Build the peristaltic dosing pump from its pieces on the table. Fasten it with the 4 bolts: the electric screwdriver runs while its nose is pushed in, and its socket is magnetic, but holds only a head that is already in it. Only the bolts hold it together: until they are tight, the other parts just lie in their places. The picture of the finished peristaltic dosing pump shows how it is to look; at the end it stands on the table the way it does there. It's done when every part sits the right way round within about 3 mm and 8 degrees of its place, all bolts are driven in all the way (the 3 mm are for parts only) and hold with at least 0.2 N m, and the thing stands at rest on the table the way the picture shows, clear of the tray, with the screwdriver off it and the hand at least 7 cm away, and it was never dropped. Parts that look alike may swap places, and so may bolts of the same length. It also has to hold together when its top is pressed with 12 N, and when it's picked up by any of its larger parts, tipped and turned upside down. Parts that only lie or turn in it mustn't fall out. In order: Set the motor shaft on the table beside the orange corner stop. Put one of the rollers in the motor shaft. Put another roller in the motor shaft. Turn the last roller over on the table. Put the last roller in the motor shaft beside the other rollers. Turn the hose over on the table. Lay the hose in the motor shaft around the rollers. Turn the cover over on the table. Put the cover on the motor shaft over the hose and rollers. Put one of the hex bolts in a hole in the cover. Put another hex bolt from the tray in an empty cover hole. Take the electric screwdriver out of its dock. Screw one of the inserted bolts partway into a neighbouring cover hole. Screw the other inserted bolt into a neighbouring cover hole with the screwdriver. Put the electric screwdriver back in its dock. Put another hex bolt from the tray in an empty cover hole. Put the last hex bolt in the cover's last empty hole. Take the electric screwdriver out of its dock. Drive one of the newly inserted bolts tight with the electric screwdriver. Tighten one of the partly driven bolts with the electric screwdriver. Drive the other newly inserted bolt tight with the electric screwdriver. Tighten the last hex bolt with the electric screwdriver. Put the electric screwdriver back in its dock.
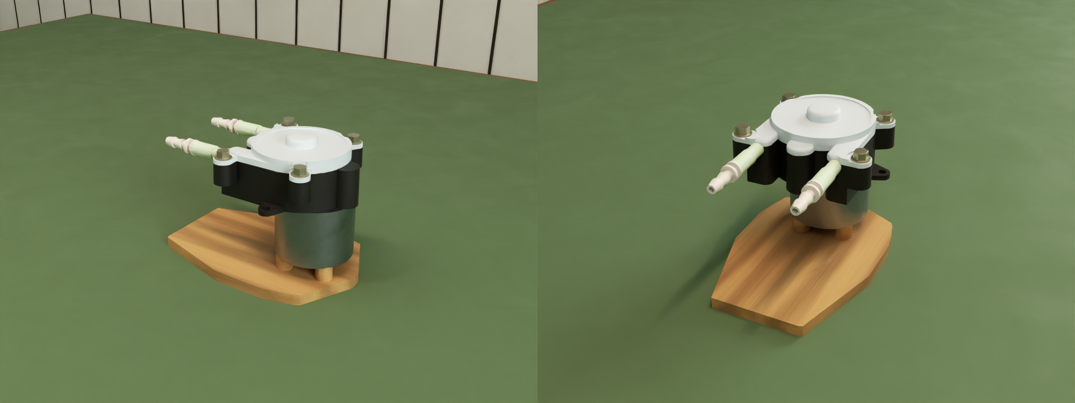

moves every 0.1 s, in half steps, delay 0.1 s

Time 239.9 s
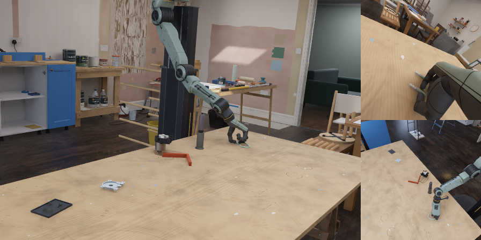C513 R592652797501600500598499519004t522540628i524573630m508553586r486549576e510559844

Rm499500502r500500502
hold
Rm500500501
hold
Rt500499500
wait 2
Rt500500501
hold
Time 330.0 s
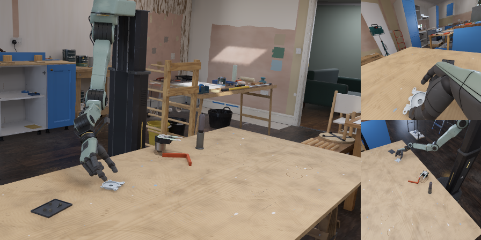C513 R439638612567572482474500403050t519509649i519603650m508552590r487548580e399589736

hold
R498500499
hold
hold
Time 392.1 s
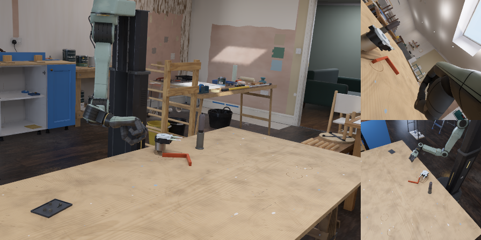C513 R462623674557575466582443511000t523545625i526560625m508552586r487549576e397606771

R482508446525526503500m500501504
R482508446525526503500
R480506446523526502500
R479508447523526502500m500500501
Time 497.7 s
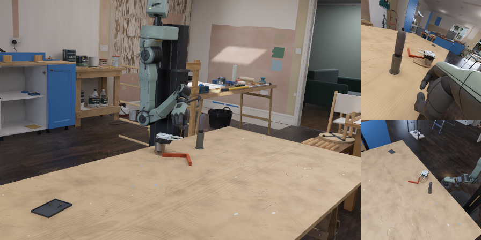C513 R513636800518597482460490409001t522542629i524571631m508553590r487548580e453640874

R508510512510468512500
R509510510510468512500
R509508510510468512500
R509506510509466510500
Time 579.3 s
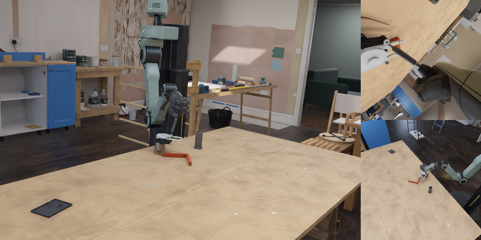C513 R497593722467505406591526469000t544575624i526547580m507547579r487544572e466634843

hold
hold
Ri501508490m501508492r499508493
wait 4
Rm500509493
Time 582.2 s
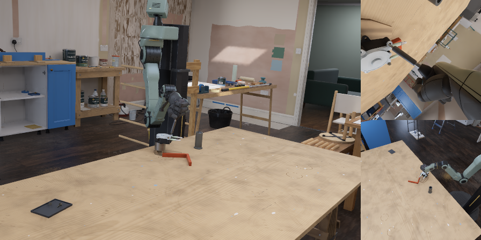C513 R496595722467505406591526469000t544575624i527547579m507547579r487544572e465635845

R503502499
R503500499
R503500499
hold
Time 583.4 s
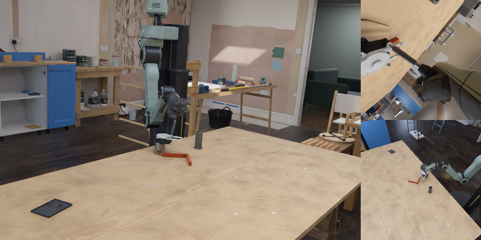C513 R494595723467505406593519468000t544575624i527547579m507547579r487544572e464636848

R485500505497500486500
R485500507496500488500
R485500507496500488500r499508493
R485500507498500489500
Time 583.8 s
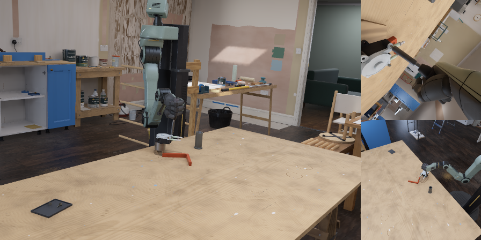C513 R491596724467506406594508468000t544575624i527547579m507547579r487544572e461637852

R488502504499500491500
hold
R500502500
hold
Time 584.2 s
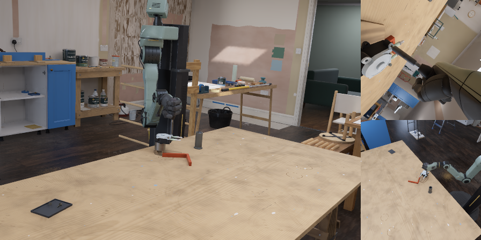C513 R488596725468506405595502468000t544575624i527547579m507547579r487544572e460638854

R500502500
Rm500509493
hold
R499500502
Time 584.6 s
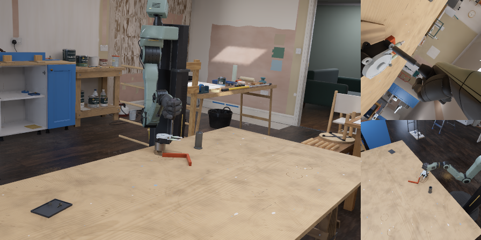C513 R488597725468506406595502468000t544575624i527547579m507547579r487544572e460638854

R499500502500500500500
hold
R500500500r499509494
hold
hold
hold
Rm501509493
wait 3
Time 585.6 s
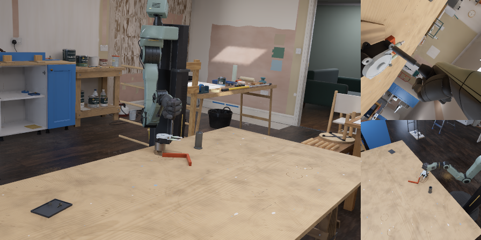C513 R488597725468506406595502468000t544575624i527547579m507547579r487544572e460638855

Rm500509493
hold
hold
Rr499508493
hold
Ri501508489
R501500498m499509493
R503500499
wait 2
R499500502
hold
R497502501
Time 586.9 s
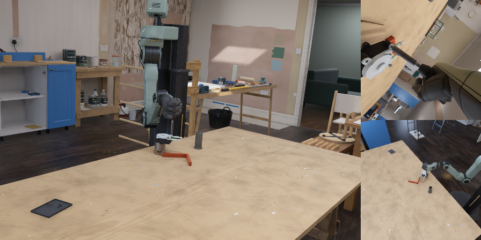C513 R488597725468506405595502468000t544575624i527547579m507547579r487544572e460638854

R496500500m500509493
R496500499
R499500497
R501500496
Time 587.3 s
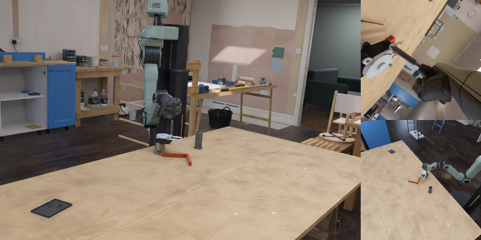C513 R488597724468506406595502468000t544575624i527547579m507547579r487544572e460638854

Ri501509490
R503500499
hold
R502500501
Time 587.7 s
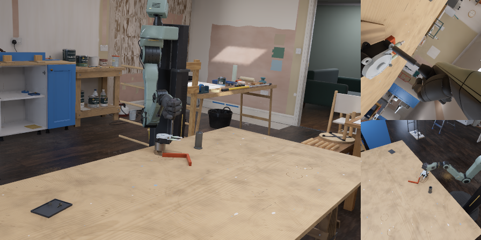C513 R488597724468506406595502468000t544575624i527547579m507547579r487544572e460638854

hold
R499500502
Rm501509493
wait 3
R500502500
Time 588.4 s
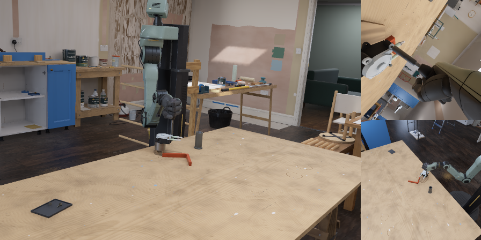C513 R488597724468506406595502468000t544575624i527547579m507547579r487544572e460638854

Rm500509493
hold
R500500500
hold
Rr500509494
hold
Rm499509493
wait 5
Rr499508493
hold
hold
R500502500
R500510500m500509493
R498516499
R498514499
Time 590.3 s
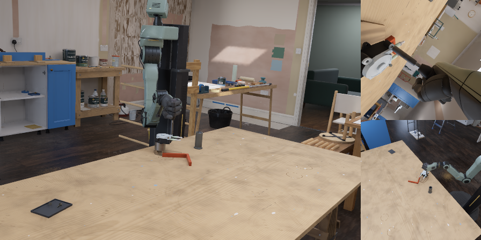C513 R488597724468506406595502468000t544575624i527547579m507547579r487544572e460638855

R501512498
Ri500509490
Rm501508493
R500510500
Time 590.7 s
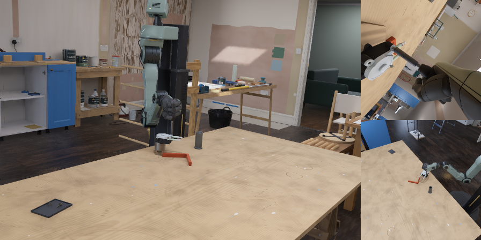C513 R488598724468507406595502468000t544575624i527547579m507547579r487544572e460638855

hold
hold
R502510501i501508490
hold
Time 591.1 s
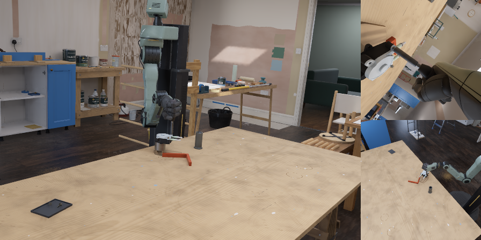C513 R488598724468507406595501468000t544575624i526547580m507547579r487544572e460638855

R502508501
R502500501
R502494501
hold
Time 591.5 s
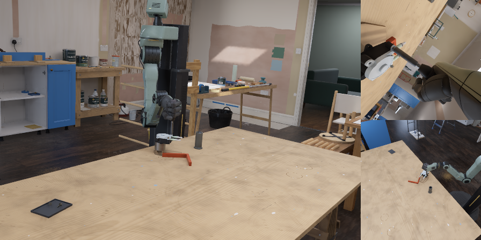C513 R488598724468507406595502468000t544575624i526547580m507547579r487544572e460638855

R500500500i501508490m500509493
hold
hold
hold
hold
hold
Rm499509493
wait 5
Ri502508489
hold
hold
Rm500509493
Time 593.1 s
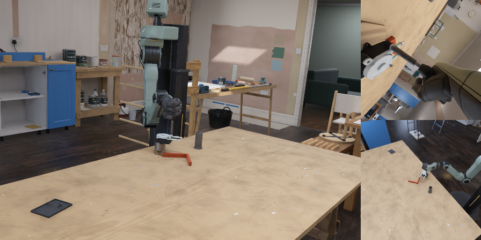C513 R488597724468506406595502468000t544575624i527547579m507547579r487544572e460638854

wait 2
Ri501509490
R500508500
R500516500m501509493
R500516500
hold
Ri501509490
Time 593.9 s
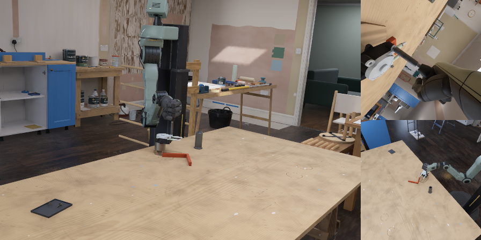C513 R488598724468506406595502468000t544575623i527547579m507547579r487544572e459638855

R502510501
R502510501
R502510501
Rm500508493
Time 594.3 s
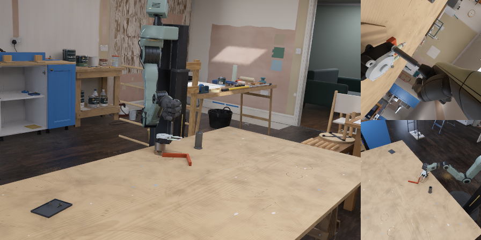C513 R488599724468507406595502468000t544575623i527547579m507547579r487544572e459638855

R500512500
R500506500i500508490
R502498501
R502494501
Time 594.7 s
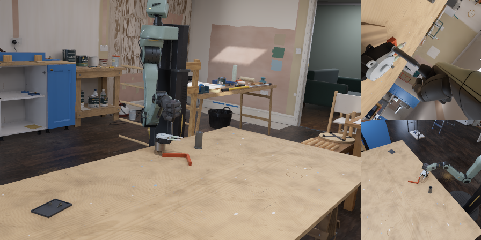C513 R488599724468507406595502468000t544575623i527547580m507547579r487544572e459638855

Rm499509493
hold
hold
hold
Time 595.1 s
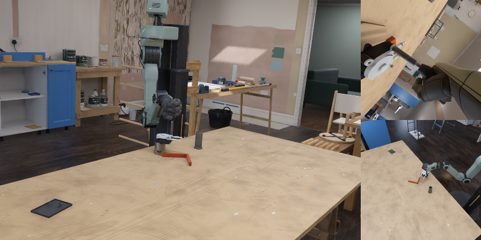C513 R488598724468506406595502468000t544575624i526547580m507547579r487544572e460638855

Ri501508489
Rr499509494
hold
Rm500509493
R500502500
hold
Rm501508493
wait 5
Ri502508490
hold
hold
hold
Rm500508493
hold
R500508500i501508490r500508493
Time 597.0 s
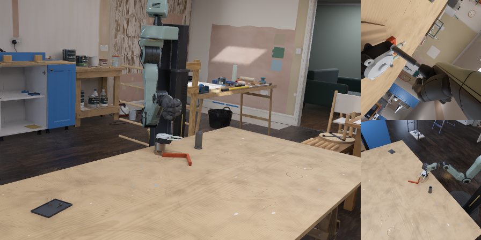C513 R488598724468506406595502468000t544575623i527547579m507547579r487544572e460638855

R500516500
hold
Rm499509493
R501502498i500509490
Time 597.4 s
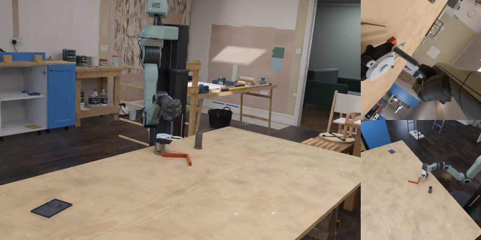C513 R488599724468506406595502468000t544575623i527547579m507547579r487544572e459638855

R502494501
R502494501
hold
Rr499509493
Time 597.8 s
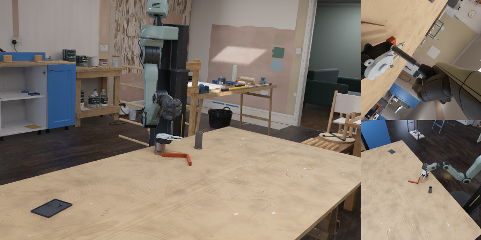C513 R488598724468506406595502468000t544575624i526547579m507547579r487544572e460638855

hold
hold
Rm500509493
hold
Ri501508490
Rr499509494
Rm501509493
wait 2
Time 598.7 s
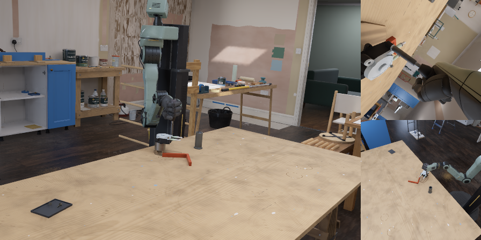C513 R488598724468506406595502468000t544575624i527547579m507547579r487544572e460638855

hold
Ri502508489
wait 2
Rm500508493
Rr499508493
Ri501508490
R500506500
R499512502m499508493
R499508502
R498498499
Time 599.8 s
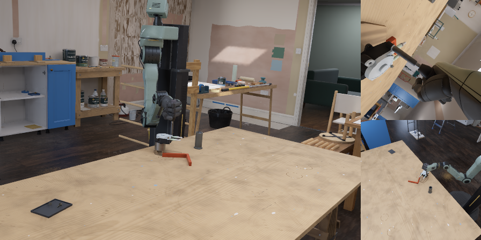C513 R488598725468506405595502468000t544575624i527547579m507547579r487544572e459638855

Ri500509490
R500500500
hold
hold
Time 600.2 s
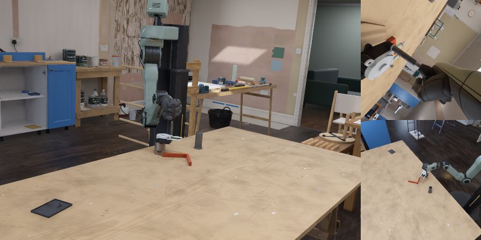C513 R488598724468506406595502468000t544575624i526547579m507547579r487544572e460638855

hold
Rm500509493
hold
Ri501508490
Rr500509494
Rm501509493
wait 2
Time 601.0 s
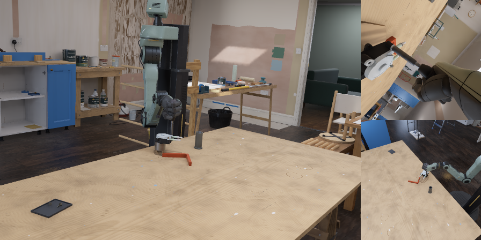C513 R488598724468506406595502468000t544575624i527547579m507547579r487544572e460638855

hold
Ri501508490
hold
hold
Rm500509493
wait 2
R500508500r499508493
R500514500m499508493
R500508500
R500496500
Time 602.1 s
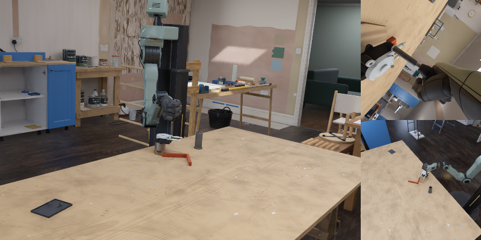C513 R488599724468506406595502468000t544575624i527547579m507547579r487544572e459638855

hold
R500500500
hold
hold
